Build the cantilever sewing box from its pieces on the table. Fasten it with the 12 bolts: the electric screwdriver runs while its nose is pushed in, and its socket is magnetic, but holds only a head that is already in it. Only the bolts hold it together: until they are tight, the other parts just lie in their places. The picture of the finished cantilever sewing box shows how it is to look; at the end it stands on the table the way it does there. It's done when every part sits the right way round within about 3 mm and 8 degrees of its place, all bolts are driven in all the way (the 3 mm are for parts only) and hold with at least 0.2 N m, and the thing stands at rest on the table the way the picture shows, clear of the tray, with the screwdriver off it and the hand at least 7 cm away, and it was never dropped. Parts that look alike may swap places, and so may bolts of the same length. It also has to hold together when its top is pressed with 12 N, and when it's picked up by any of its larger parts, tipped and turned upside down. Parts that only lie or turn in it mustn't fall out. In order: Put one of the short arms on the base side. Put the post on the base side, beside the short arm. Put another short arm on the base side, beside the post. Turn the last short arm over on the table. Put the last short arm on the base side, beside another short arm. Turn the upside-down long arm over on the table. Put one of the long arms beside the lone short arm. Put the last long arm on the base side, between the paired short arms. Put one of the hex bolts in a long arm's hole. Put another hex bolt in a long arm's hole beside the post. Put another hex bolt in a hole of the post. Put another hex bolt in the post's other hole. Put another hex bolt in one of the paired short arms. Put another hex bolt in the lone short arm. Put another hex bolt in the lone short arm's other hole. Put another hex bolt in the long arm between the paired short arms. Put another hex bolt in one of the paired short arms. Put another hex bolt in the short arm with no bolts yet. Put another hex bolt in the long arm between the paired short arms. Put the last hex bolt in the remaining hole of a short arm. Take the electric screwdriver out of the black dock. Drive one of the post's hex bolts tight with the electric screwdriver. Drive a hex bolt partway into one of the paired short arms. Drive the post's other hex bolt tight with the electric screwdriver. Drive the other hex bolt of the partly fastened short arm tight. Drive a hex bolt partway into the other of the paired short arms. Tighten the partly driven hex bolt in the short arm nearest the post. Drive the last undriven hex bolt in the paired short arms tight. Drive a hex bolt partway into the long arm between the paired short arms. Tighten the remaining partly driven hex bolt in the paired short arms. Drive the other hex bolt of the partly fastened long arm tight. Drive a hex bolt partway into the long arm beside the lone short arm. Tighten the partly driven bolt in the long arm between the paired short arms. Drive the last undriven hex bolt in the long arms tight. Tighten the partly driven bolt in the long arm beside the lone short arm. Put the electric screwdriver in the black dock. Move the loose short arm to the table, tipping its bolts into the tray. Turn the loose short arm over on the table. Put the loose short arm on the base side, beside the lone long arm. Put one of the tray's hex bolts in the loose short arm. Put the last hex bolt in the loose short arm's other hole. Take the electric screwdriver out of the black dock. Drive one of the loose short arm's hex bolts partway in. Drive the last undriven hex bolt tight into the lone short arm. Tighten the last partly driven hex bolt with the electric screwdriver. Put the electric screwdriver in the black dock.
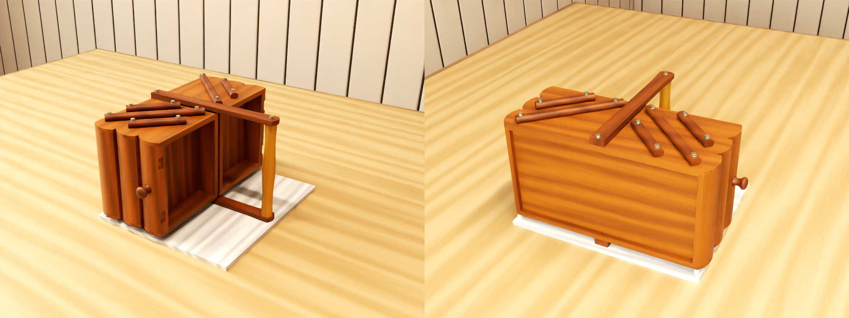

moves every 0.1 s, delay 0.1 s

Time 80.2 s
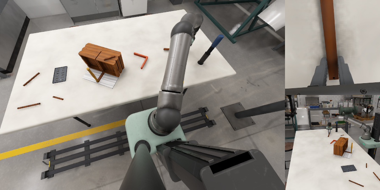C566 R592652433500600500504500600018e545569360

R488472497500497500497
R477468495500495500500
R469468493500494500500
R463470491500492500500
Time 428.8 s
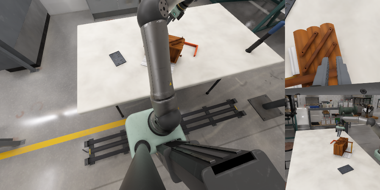C566 R534599426462591517544501590013e503544340

R457504492494484485500
R458508493495484484500e466510492
R458509494496484484500
R457510495497484484500
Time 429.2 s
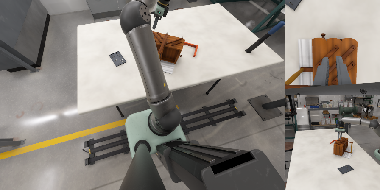C566 R512602422486599501518501598013e489548336

R459511495499484484500
R459512496499485484500e465516487
R460514497500485484500
R460516497501485484500
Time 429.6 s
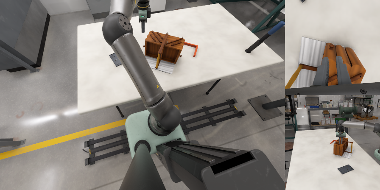C566 R494607420510599500494501600013e474554330

R460516497502485485500
R460518498503485485500
R460519497504485485500e468524481
R461520496505485486500
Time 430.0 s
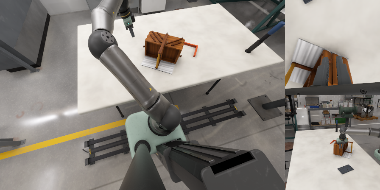C566 R478614419529595507474501597013e460563323

R462522496505486486500
R463523497505487487500
R463526498506487488500
R466528499507487489500
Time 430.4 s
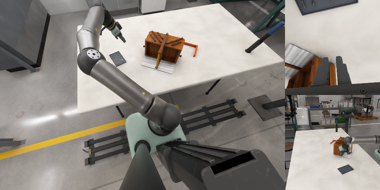C566 R462624417545586523454501589013e449574313

R469529500506489490500e481532483
R475530500505491492500
R481530499504493495500
R487527499503495497500
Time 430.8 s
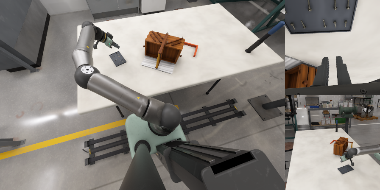C566 R449637417552577537441501581013e442586307

R493524500502497498500
R497519500
R498514500
R499509500
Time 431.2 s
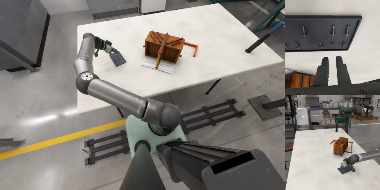C566 R446647417552575541438500579013e441592306

R500504500
hold
hold
hold
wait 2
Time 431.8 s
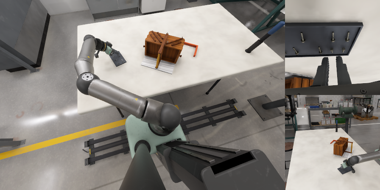C566 R446648417552575541438500579013e441592306

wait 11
R500502500
R500504500500499499500
R500505500
R500505500
R500504500
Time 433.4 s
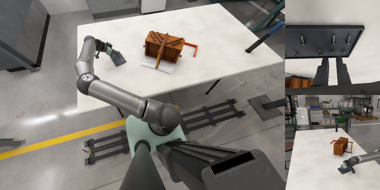C566 R446650417552574542437501578013e441593306

R500504500
R500504500
R500503501
R500502501
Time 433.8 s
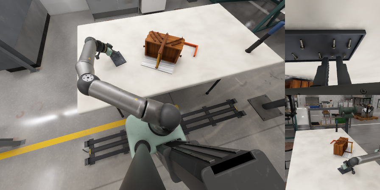C566 R446651417552574542437501578013e441594307

R500502500
R500502500
hold
R500501500
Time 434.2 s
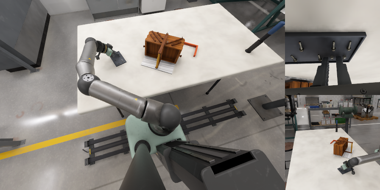C566 R446652417552574542437501578013e441594307

hold
R500501500
R500501500
R500501500
R500501500
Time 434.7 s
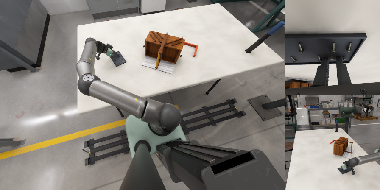C566 R446652417552574542437500578013e440594307

hold
R500502500
hold
hold
R501503499
hold
R500500500500500500500
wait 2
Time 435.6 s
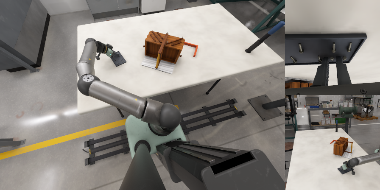C566 R446652417552574542437500578013e440595306

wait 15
R500500500500500500487
hold
hold
hold
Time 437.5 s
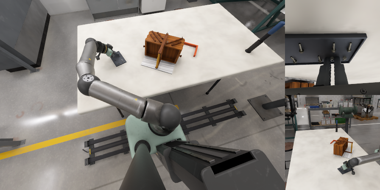C566 R446652417552574542437500578006e440594306

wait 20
R501495499
R501488499
R502480499499500501500
R505476498498502502500
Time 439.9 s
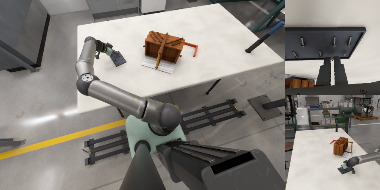C566 R447646416552575541438500578006e441591306

R512471494497505504500
R517469491496508506500
R524468487494510509500
R529470485493512511500
